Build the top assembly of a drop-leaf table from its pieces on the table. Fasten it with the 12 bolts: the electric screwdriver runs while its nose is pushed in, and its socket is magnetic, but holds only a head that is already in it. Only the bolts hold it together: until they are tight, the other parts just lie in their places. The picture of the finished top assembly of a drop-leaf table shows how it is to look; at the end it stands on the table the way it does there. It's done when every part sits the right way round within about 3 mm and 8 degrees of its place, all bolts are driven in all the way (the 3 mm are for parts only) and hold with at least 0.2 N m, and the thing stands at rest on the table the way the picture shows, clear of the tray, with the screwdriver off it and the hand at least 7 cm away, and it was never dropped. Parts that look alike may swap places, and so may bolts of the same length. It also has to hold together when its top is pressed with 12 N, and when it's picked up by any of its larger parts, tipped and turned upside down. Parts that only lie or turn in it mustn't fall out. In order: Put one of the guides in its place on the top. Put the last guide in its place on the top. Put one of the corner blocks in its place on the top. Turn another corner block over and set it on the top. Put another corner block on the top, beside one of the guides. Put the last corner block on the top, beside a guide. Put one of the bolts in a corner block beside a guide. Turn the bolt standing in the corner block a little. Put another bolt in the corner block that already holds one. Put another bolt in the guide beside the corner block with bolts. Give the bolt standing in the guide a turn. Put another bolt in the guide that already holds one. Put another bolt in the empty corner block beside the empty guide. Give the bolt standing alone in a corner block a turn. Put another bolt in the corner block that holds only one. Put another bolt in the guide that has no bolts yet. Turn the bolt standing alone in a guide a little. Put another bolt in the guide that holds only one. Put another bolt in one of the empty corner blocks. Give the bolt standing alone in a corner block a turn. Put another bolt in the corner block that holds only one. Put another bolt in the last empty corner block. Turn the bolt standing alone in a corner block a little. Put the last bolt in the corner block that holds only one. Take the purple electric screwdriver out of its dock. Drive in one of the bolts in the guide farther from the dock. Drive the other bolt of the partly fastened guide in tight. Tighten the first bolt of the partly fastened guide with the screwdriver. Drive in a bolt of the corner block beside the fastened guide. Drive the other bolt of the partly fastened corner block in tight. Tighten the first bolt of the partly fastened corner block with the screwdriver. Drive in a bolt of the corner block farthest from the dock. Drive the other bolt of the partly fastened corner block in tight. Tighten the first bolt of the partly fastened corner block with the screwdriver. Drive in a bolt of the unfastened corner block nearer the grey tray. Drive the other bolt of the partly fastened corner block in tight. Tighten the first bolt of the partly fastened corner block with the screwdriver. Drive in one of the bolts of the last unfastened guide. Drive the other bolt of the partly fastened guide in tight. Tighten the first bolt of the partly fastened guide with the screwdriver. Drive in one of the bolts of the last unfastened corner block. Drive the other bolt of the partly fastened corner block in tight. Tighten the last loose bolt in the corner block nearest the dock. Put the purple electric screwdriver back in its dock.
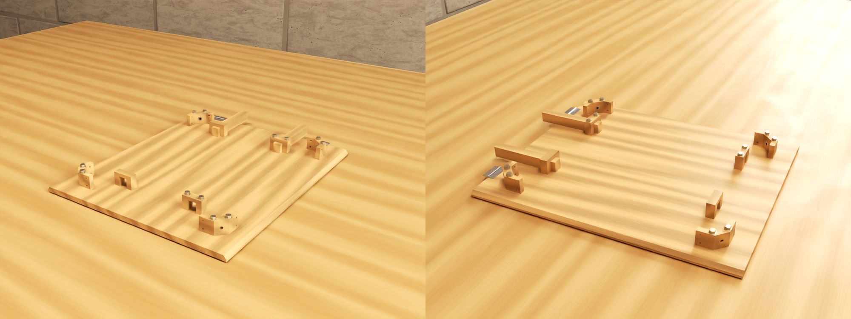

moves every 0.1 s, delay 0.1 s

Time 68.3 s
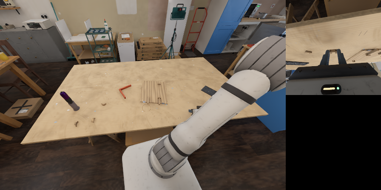C547 R595657357489576563401492492025e572526302 E486548

R456495522499496528500
R454495522496494529500
R454495520492492529500
R455495520489491527500
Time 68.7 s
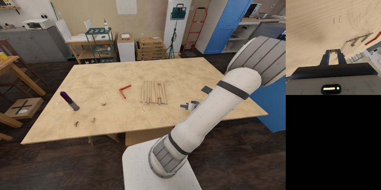C547 R577654365458569559411456487025e572528308 E486548

R456496519485489524500
R457496518483487521500
R459496517480485518500
R461496516479484514500
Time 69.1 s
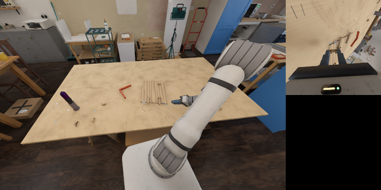C547 R562653372432562540429430487025e572533320 E486548

R462497515477484510500
R464497514476484506500
R466497513475484502500
R468497513476483498500
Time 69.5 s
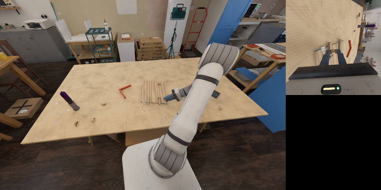C547 R545651379418557498443418500025e566540334 E486548

R469498512476484494500
R470498513477485490500
R472498513478485487500
R473498513479486484500
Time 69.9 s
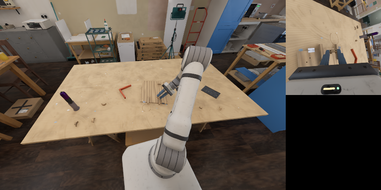C547 R533650383426558466436424511025e555547347 E486548

R475499513481487481500
R476498513483488479500
R478498513486490478500
R480498512488492478500
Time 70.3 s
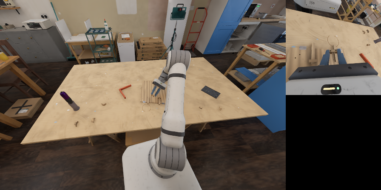C547 R522649390454560435414451515025e541554357 E486548

R483502510491493481500
R486506509494495485500
R491512506497497490500
R496516503
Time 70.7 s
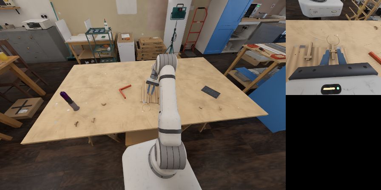C547 R515651394476561425404476511025e530561362 E486548

R499513500
R501506500500500500500
hold
hold
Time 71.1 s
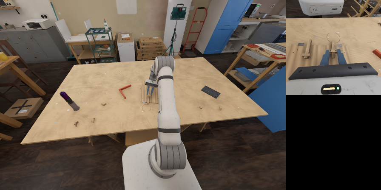C547 R515655394478561424403478511025e528565364 E486548

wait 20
R500501500
R500504501
R500507502500499500500
R499508502
